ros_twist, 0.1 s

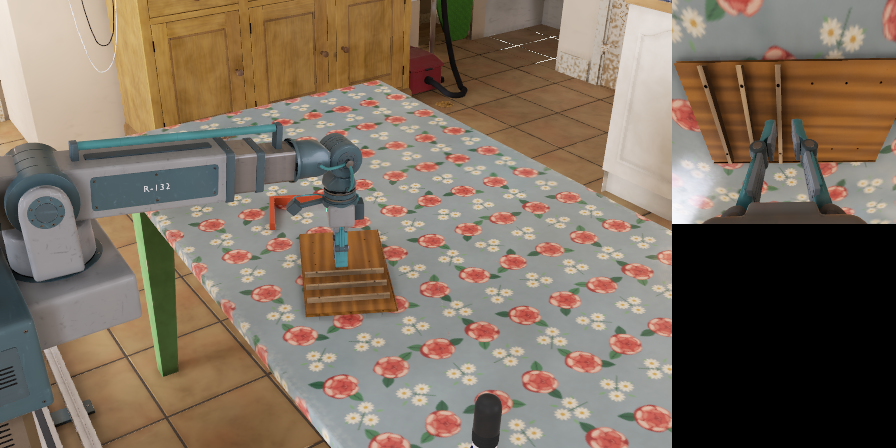R 587 -51 50, 0 0 -100, 42 91 0, 20. Base. Camera -121 -1232 914, 44 75 -50, 86 -52 -2

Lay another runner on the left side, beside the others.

twist: {linear: {x: -0.044, y: 0.188, z: 0.044}, angular: {x: 0.00, y: 0.00, z: 0.62}}
gripper: {position: 0.020}
cmd_vel: {linear: {x: 0.000, y: 0.000}, angular: {z: 0.00}}
